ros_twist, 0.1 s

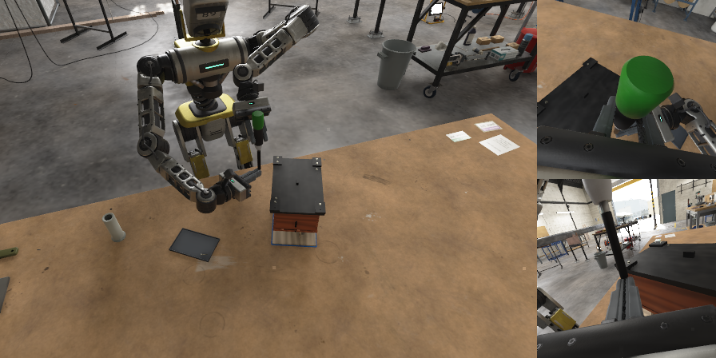R 517 -32 192, -25 97 -8, 97 25 0, 1. L 522 -23 339, 78 -14 -61, -17 -98 0, 29. Base. Camera 1238 -380 960, -62 34 -71, 48 88 0

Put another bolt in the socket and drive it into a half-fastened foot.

right_twist: {linear: {x: 0.000, y: 0.000, z: 0.000}, angular: {x: 0.00, y: 0.00, z: 0.00}}
right_gripper: {position: 0.003}
left_twist: {linear: {x: 0.000, y: 0.000, z: 0.000}, angular: {x: 0.00, y: 0.00, z: 0.00}}
left_gripper: {position: 0.000}
cmd_vel: {linear: {x: 0.000, y: 0.000}, angular: {z: 0.00}}
